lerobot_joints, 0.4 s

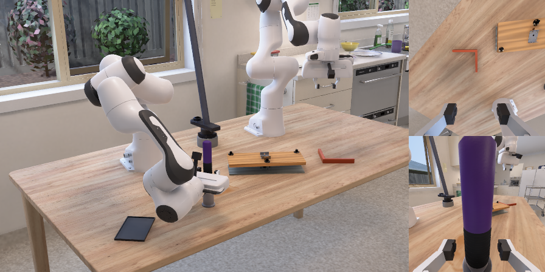R joints -55 59 37 100 28 105 39, 515 -378 127, -46 88 10, 88 47 0, 58. L joints 34 -21 -20 140 -8 60 -20, 480 261 330, 0 0 -100, -64 -77 0, 55. Camera 1763 -1279 768, -77 55 -31, 59 81 -2
{"right_j1.pos": -55.1, "right_j2.pos": 59.5, "right_j3.pos": 36.5, "right_j4.pos": 99.8, "right_j5.pos": 27.8, "right_j6.pos": 105.1, "right_j7.pos": 39.4, "right_grip.pos": 72, "left_j1.pos": 34.1, "left_j2.pos": -21.2, "left_j3.pos": -19.6, "left_j4.pos": 140.1, "left_j5.pos": -7.9, "left_j6.pos": 60.2, "left_j7.pos": -20.2, "left_grip.pos": 69}

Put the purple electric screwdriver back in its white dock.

{"right_j1.pos": -55.3, "right_j2.pos": 63.1, "right_j3.pos": 36.1, "right_j4.pos": 91.1, "right_j5.pos": 26.3, "right_j6.pos": 110.5, "right_j7.pos": 42.0, "right_grip.pos": 72, "left_j1.pos": 34.1, "left_j2.pos": -21.2, "left_j3.pos": -19.6, "left_j4.pos": 140.1, "left_j5.pos": -7.9, "left_j6.pos": 60.2, "left_j7.pos": -20.3, "left_grip.pos": 69}
